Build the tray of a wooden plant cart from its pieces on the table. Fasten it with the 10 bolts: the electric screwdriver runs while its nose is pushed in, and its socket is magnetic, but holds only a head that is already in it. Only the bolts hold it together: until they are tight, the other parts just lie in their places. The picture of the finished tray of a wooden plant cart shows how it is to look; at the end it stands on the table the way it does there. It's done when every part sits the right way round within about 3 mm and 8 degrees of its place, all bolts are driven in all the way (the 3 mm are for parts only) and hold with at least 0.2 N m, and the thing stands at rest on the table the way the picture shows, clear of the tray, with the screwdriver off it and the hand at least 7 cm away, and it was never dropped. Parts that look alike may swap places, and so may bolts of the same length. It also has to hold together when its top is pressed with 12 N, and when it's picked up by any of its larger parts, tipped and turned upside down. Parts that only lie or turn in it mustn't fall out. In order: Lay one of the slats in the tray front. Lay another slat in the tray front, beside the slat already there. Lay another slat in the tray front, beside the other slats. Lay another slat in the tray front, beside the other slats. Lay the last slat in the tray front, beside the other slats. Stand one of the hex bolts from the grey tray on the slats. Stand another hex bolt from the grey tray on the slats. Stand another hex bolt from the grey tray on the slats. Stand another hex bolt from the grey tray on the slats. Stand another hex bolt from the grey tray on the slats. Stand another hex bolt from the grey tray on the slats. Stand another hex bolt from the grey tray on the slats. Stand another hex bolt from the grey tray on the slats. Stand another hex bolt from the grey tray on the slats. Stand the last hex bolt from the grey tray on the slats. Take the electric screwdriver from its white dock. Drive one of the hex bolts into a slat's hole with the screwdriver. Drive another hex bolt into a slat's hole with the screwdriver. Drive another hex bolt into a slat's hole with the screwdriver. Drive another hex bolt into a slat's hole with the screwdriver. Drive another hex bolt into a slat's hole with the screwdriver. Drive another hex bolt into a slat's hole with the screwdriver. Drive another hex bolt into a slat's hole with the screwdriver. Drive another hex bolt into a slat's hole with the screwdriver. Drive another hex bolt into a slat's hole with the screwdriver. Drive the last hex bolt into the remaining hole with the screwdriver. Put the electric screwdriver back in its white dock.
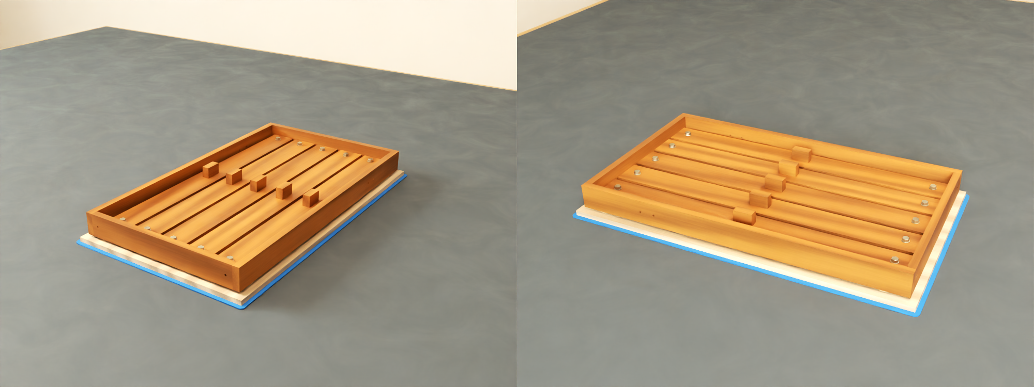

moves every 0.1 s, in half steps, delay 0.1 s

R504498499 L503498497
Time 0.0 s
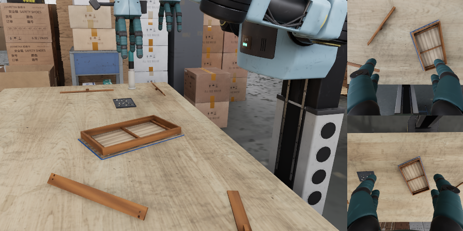C519 R496511522500600500527500404112t519434631i519566631m481566631r481434631e549452578 L471524444500600500474500596112t519566631i519434631m481434631r481566631e526492396

hold
hold
R502500499 L503500500
L503500500
hold
hold
hold
R504498499
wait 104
R501498502498500501500
R495494510494500502500
R486488523488498505500e510520523
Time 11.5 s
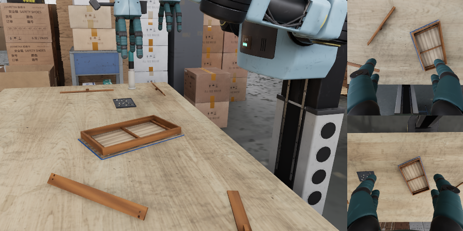C519 R496511522500600500527500404112t519434631i519566631m481566631r481434631e548452578 L471524444500600500474500596112t519566631i519434631m481434631r481566631e526492396

R475482538481496506500
R467480553473492508500e519552552
R460484567467488511500
R455494574461480513500
R451508572455472515500
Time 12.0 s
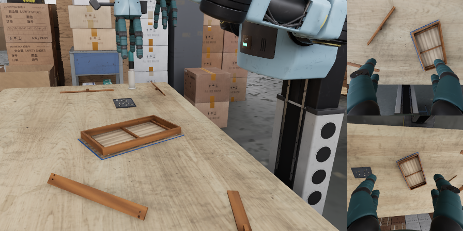C519 R491508529496599486530487406112t519434631i519566631m481566631r481434631e552460586 L471524444500600500474500596112t519566631i519434631m481434631r481566631e526492396

R448526562454462517500e489628566
R445546540455452518500e467638553
R441564509459440520500e440642534
R440576470464426523500e411638514
R439582434471414528500
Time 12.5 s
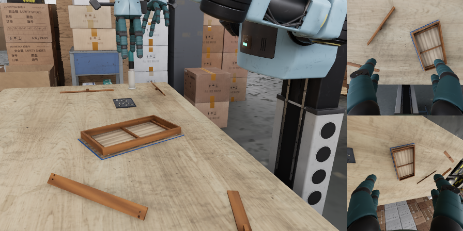C519 R481512540493590457551466421112t519434631i519566631m481566631r481434631e550485599 L471524444500600500474500596112t519566631i519434631m481434631r481566631e526492396

R443578398482404531500e368600467
R450572376493398535500e358568444
R458560361505394539500e356530424 Le498498501
R467550362516392542500e363494410
R470538375527394546500e376462401 Le498512507
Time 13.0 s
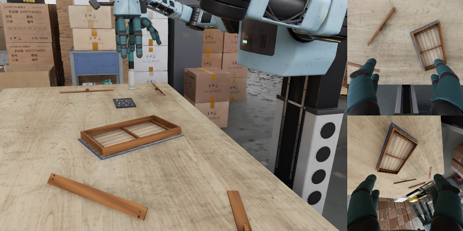C519 R469528522511582444593472477112t519434631i519566631m481566631r481434631e525504593 L471524444500600500474500596112t519566631i519434631m481434631r481566631e526490395

R470524396537400548500e395434398
R471516424544410547500e419420404 Le500508506
R468502451547424544500e442412410
R468492472546436540500e460410421
R468488488543448534500e475420432
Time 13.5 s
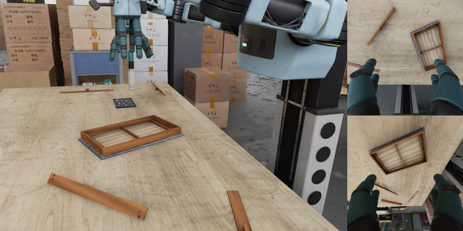C519 R463534503514595474592496538112t519434631i519566631m481566631r481434631e505494575 L471524444500600500474500596112t519566631i519434631m481434631r481566631e526492396

R470484497537460527500e487434445
R477486501528472520500
R486490502
R494492502
hold
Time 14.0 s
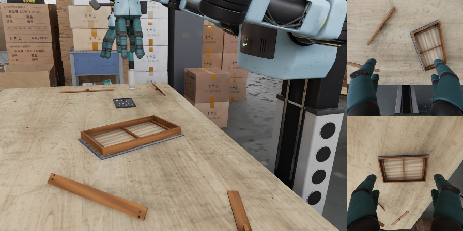C519 R457532503502600499579499561112t519434631i519566631m481566631r481434631e502482566 L471524444500600500474500596112t519566631i519434631m481434631r481566631e526492396

hold
hold
hold
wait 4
R503504500 L506504500504502502500e503498495
R503514500499500498500e499502498 L509516508508504503500e508498482
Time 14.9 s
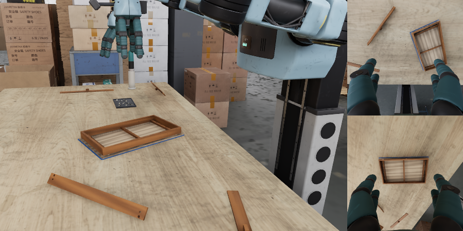C519 R457532503501600500579499562112t519434631i519566631m481566631r481434631e502481565 L471524444500600500474500596112t519566631i519434631m481434631r481566631e526492396

R500534500495500497500t500512500i500488500m500488500r500512500 L517536520519510507500t500495500i500505500m500505500r500495500
R500560500491500492500 L530558537533518511500
R498586501485500489500t500511500i500489500m500489500r500511500 L546582553552524513500t500495500i500505500m500505500r500495500
R497606500482500486500t500510499i500490499m500490499r500510499 L568600565567530513500t500495500i500505500m500505500r500495500
R497620500480502486500t500511500i500489500m500490500r500510500 L590606573579530511500t500495500i500505500m500505500r500495500
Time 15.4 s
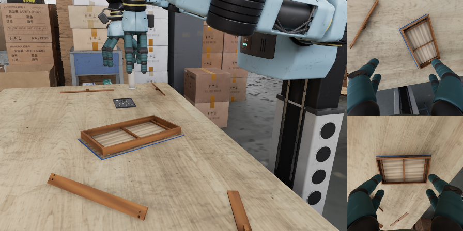C519 R456542503505600495579499562091t519447631i519554632m481554632r481446632e501485566 L475534450495598519484481597105t519560631i519439631m481439631r481561631e528497388

R500630503478502484500t500511500i500489500m500489500r500511500 L610600574586528507500t500495500i500505500m500505500r500495500
R501632504477502483500t500512500i500489500m500489500r500511500 L623588571589522502500t500496500i500504500m500504500r500496500e602632419
R500632506478502484500t500512500i500489500m500489500r500511500 L629574565591514498500t500495500i500504500m500504500r500496500
R500624506480502486500t500512500i500489500m500489500r500511500 L625562555594506495500t500496500i500504500m500504500r500496500
R498616507484502490500t500512500i500488500m500488500r500512500 L615550540596496491500t500496500i500504500m500504500r500496500
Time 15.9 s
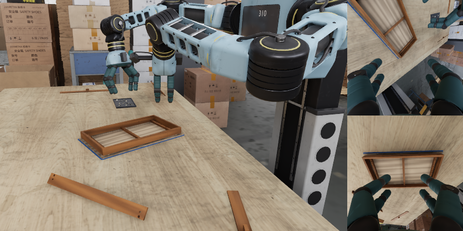C519 R456566503516597481579499561056t519465631i519538631m481538631r481462631e500496568 L496551465500573569499431573090t519552631i519446631m481446631r481554631e544522371

R501598507486502493500t500505500i500488500m500488500r500512500e494542490 L598538521597484489500t500496500i500504500m500504500r500496500
R501580504492502497500t500505500i500495500m500493500r500507500 L577528499597474489500t500496500i500504500m500504500r500496500
R503558503t500504500i500494500m500494500r500506500 L554524474594466492500t500496500i500504500m500504500r500496500
R501540502t500505499i500494498m500494498r500506498 L533522453592458496500t500496500i500504500m500504500r500496500
R503524500t500511497i500482495m500483495r500517495 L519522433588454500500t500496500i500504500m500504500r500496500
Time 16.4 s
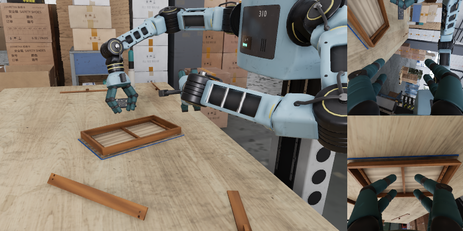C519 R455584504520594474580500561034t519476631i519526632m481525632r481475632e499505567 L513556468492518598488402517079t519546631i519452631m481452631r481548631e572542365

Rt500501500i500498500m500499500r500501500 L511520419582450503500t500496500i500504500m500504500r500496500
R501504502t500497501 L508518418571454505500t500495500i500504500m500504500r500496500
Ri500507502 L509514428553464506500t500495500i500504500m500504500r500496500
L506510449537474505500t500495500i500505500m500505500r500496500
L505506469t500495500i500505500m500505500r500495500
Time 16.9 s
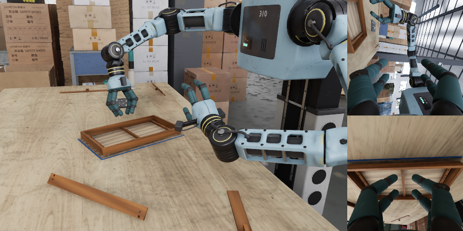C519 R456586504520594473580500560029t519477631i519522631m481522631r481478631e498506566 L514558454466472590491406467066t519539631i519457631m481457631r481543631e599553373

Lt500495500i500505500m500505500r500495500
Lt500495500i500505500m500505500r500495500
L502500499t500495500i500505500m500505500r500495500
Lt500495500i500505500m500505500r500495500
Lt500495500i500505500m500505500r500495500
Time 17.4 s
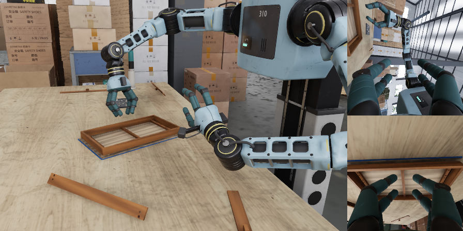C519 R455586504520594473580500560030t519477631i519523631m481523631r481477631e498506566 L514558451462466586494408461051t519532631i519464631m481464631r481536631e603555376

Lt500495500i500505500m500505500r500495500
Lt500495500i500505500m500505500r500495500
Lt500494500i500505500m500505500r500495500
Lt500494500i500505500m500505500r500495500
Lt500494500i500506500m500506500r500494500
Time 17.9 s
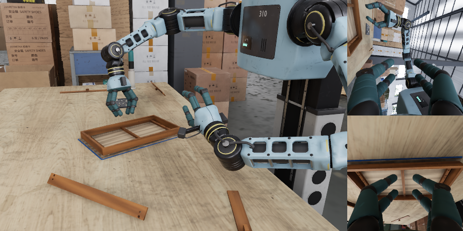C519 R455586504520594473580500560030t519477631i519523631m481523631r481477631e498506566 L514558451462466586494408461037t519524631i519471631m481471631r481529631e603555376

Lt500494500i500506500m500506500r500494500
Lt500494500i500506500m500506500r500494500
Lt500494500i500506500m500506500r500494500
Lt500494500i500506500m500506500r500494500
Lt500494500i500506500m500506500r500494500
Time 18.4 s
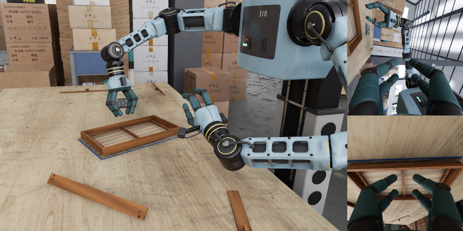C519 R455586504520594473580500560030t519477631i519523631m481523631r481477631e498506566 L514558451462466586494408461019t519514631i519479631m481479631r481521631e603555376

Lt500494500i500506500m500506500r500494500
Lt500494500i500506500m500506500r500494500
Lt500494500i500506500m500506500r500494500
Li500506500m500506500r500494500
Li500506500m500506500r500494500
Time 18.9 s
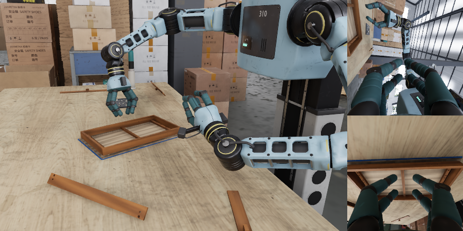C519 R455586504520594473580500560030t519477631i519523631m481523631r481477631e498506566 L514558451462466586494408461001t519505631i519488631m481488631r481512631e603555376

Li500506500m500506500r500494500
Li500506500m500505500r500494500
Lt500492496i500513494m500511495r500489495
Lt500488493i500518490m500517491r500484491
Lt500485491i500523486m500521487r500479487
Lt500476483i500536472m500534473r500466473
Lt500474481i500539468m500537469r500463469
hold
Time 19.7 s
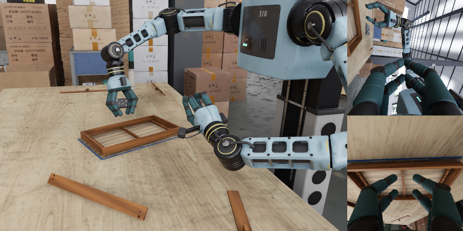C519 R455586504520594473580500560030t519477631i519523631m481523631r481477631e498506566 L514558451462466586494408461000t519502630i519493631m481495630r481505630e603555376

Lt500475483r500464470
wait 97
R501494502500502500500
R499486508502504499500
R497476524506514498500
R493466543510524496500
R488454569514542495500
R484446594520558493500
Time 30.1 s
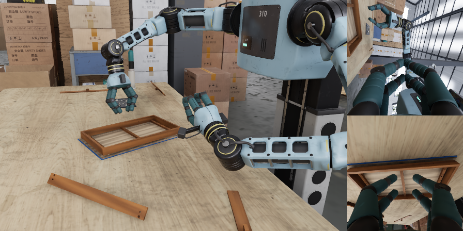C519 R455583507519595474583498556030t519477631i519523631m481523631r481477631e499504568 L514558451462466586494408461000t519502630i519493631m481495630r481505630e603555376

R480440613523570493500
R479438622526576493500
R478442623526576493500
R479446622524576495500
R478446623523578496500e533480535
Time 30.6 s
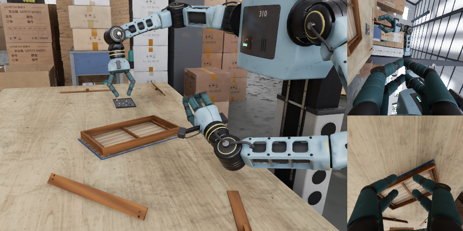C519 R451573528514597481598489514030t519477631i519523631m481523631r481477631e507500578 L514558451462466586494408461000t519502630i519493631m481495630r481505630e603555376

R477444626524580497500
R477442629523582499500
R479442630523584501500
R477442629521584503500
R476442625520584504500
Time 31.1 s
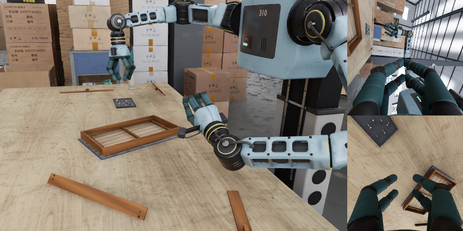C519 R446562553507599489591489460030t519477631i519523631m481523631r481477631e514497585 L514558451462466586494408461000t519502630i519493631m481495630r481505630e602555376

R478446615517576504500
R483450602515568505500
R489460581511552504500
R492470560510538502500
R495480537507522502500
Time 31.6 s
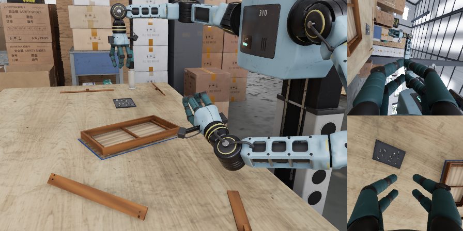C519 R442552575502600498561497421030t519477631i519523631m481523631r481477631e517496588 L514558451462466586494408461000t519502630i519493631m481495630r481505630e602555376

hold
hold
hold
hold
hold
hold
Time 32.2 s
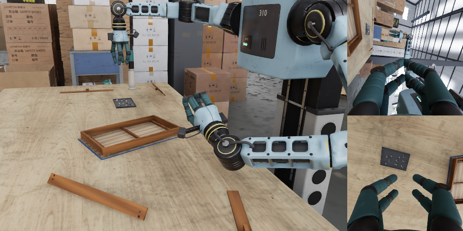C519 R441550580501600501553500415030t519477631i519523631m481523631r481477631e517495588 L514558451462466586494408461000t519502630i519493631m481495630r481505630e602555376

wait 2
B500498498
B499489491
B497476481
B496463470
B494453462
B493446456
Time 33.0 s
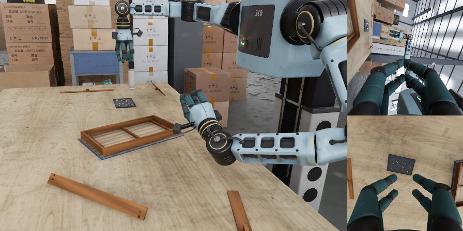C519 R445549595501600501549501413030t519477631i519523631m481523631r481477631e521495600 L511558462466466588492408461000t519502630i519493631m481495630r481505630e596555384

B492442453
B493442453
B493446456
B494453461
B495462469
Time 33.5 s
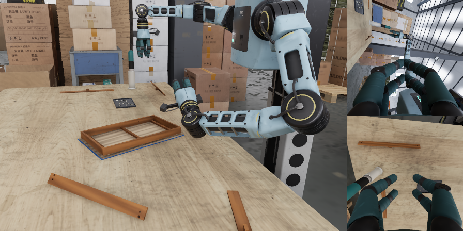C519 R462550648501600500534500406030t519477631i519523631m481523631r481477631e539495639 L507558506481466592486408463000t519502630i519493631m481495630r481505630e577555414

B497474479
B499487489
hold
hold
R503498497
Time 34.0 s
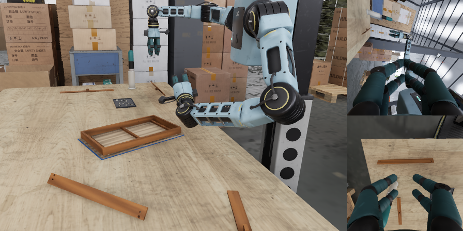C519 R473550668501600500527500404030t519477631i519523631m481523631r481477631e548495654 L507558524488466593483408464000t519502630i519493631m481495630r481505630e571555427

hold
hold
hold
hold
hold
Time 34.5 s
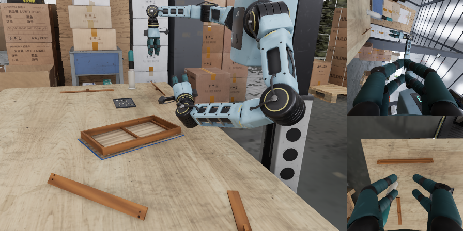C519 R473550668501600500528500404030t519477631i519523631m481523631r481477631e548495653 L507558524488466593483408464000t519502630i519493631m481495630r481505630e571555426

hold
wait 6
R502500499
R502510499
R504526499
R504552499
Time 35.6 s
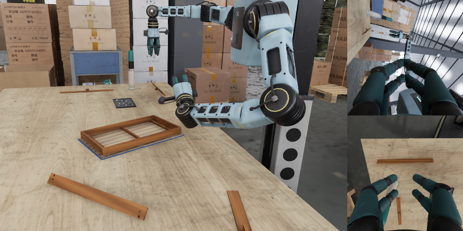C519 R472550667501600500528500404030t519477631i519523631m481523631r481477631e548495653 L507558523487466593483408464000t519502630i519493631m481495630r481505630e571555426

R504580499
R503606500
R502622499
R502624499500500503500
R502618496
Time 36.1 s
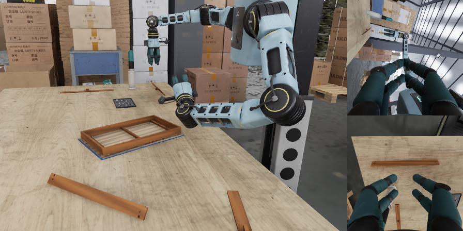C519 R473566667501600500528500404030t519477631i519523631m481523631r481477631e547499653 L507558523487466593483408464000t519502630i519493631m481495630r481505630e571555426

R502604496
R505586496
R505562496
R502538496
R502518496
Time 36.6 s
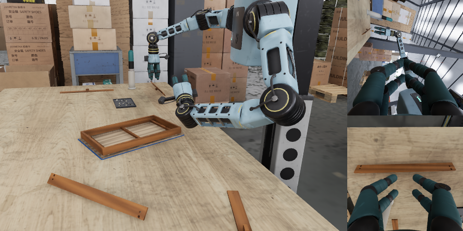C519 R473586667501600500528500404030t519477631i519523631m481523631r481477631e543504652 L507558523487466593483408464000t519502630i519493631m481495630r481505630e571555426

hold
hold
R502500499
hold
hold
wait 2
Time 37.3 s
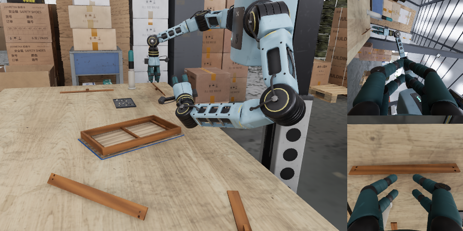C519 R473589667500600500528500404030t519477631i519523631m481523631r481477631e543505652 L507558523487466593483408464000t519502630i519493631m481495630r481505630e571555426

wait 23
R499500498
R490508495
R481520493498498501500
R475536493
R475546493
R483550493500498500500
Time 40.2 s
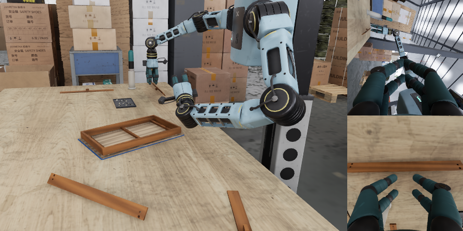C519 R470593666500600499528499404030t519477631i519523631m481523631r481477631e540507650 L507558523487466593483408464000t519502630i519493631m481495630r481505630e571555426

R492548497
R497538497
R503528500
R511516501e499500498
R520506504
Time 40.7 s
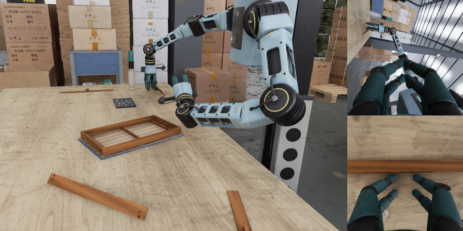C519 R468601666500600499529499404030t519477631i519523631m481523631r481477631e534511646 L507558523487466593483408464000t519502630i519493631m481495630r481505630e571555426

R522498504
R524492506
R522488504
R522486504
R521484503
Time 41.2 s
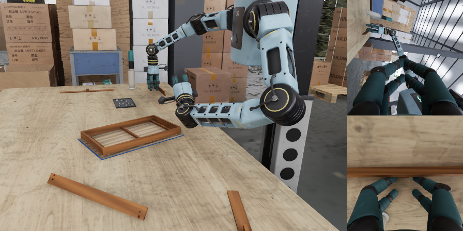C519 R472601667500600499529499404030t519477631i519523631m481523631r481477631e537510648 L507558523488466593483408464000t519502630i519493631m481495630r481505630e571555427

R522484504
R524488506
R525490505
R524490506
R524488506
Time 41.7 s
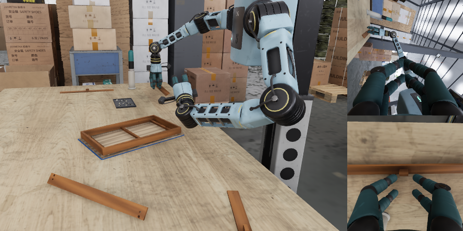C519 R476598668500600499529500404030t519477631i519523631m481523631r481477631e542508651 L507558523488466593483408464000t519502630i519493631m481495630r481505630e571555427

R521476506
R517464504
R513454502
R511456501
R508468501
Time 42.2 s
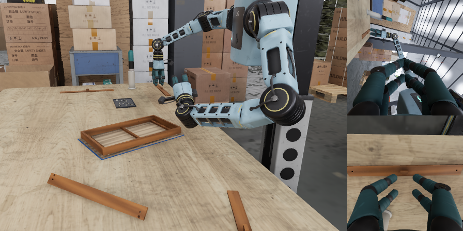C519 R479593669500600499529500404030t519477631i519523631m481523631r481477631e547506653 L507558523488466593483408464000t519502630i519493631m481495630r481505630e571555427

hold
hold
R502496499
hold
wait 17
R503508500
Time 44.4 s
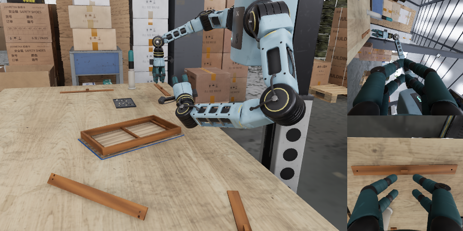C519 R480590669500600499529499404030t519477631i519523631m481523631r481477631e549505654 L507558523487466593483408464000t519502630i519493631m481495630r481505630e571555427

R503518500
R501534502
R500542500
R499544498
R499538498
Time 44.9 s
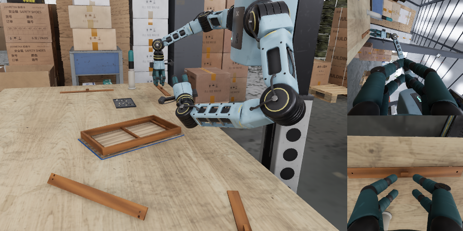C519 R480596670500600499529499404030t519477631i519523631m481523631r481477631e547506654 L507558523487466593483408464000t519502630i519493631m481495630r481505630e571555427

R500528497
R502520499
hold
hold
hold
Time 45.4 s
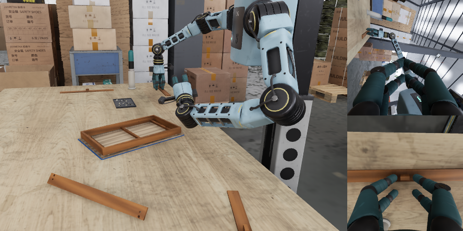C519 R479601670500600499529499404030t519477631i519523631m481523631r481477631e545508652 L507558523487466593483408464000t519502630i519493631m481495630r481505630e571555426

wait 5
Rt500505500i500495500m500495500r500505500
hold
Rt500505500i500495500m500495500r500505500
Rt500505500i500495500m500495500r500505500
Rt500505500i500495500m500495500r500505500
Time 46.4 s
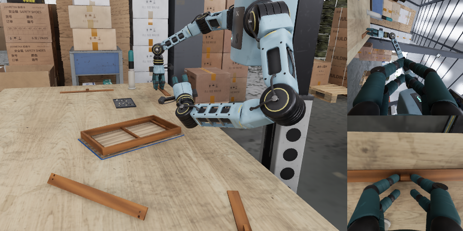C519 R479601670500600499529499404021t519481631i519518631m481518631r481482631e545508652 L507558523487466593483408464000t519502630i519493631m481495630r481505630e571555427

Rt500505500i500495500m500495500r500505500
R502498499t500501500i500499500m500495500r500505500
Rm500495500r500505500
Rm500495500r500505500
Rm500495500r500505500
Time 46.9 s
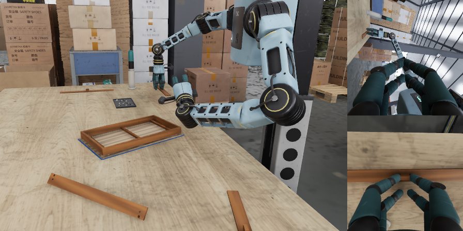C519 R479601670500600499529499404016t519484631i519516632m481511631r481489631e545508652 L507558523487466593483408464000t519502630i519493631m481495630r481505630e571555427

Rm500495500r500505500
Rt500502499i500497499m500498499r500502499
Rt500508497i500488496m500491495r500509495
Rt500513495i500480492m500483491r500517491
Rt500515493i500477489m500480488r500520488
Rm500481489r500519489
Rt500515494
hold
R503496497
R503490497
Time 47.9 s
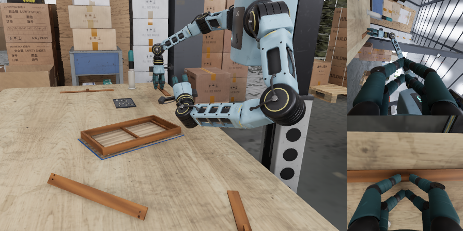C519 R479601670500600499529499404012t519486631i519514631m481505630r481495630e545508652 L507558523487466593483408464000t519502630i519493631m481495630r481505630e571555427

R502480490501498502500
R499466477501494502500i500477489
R496454453500488500500
R492446427500480500500
R488442401500474500500
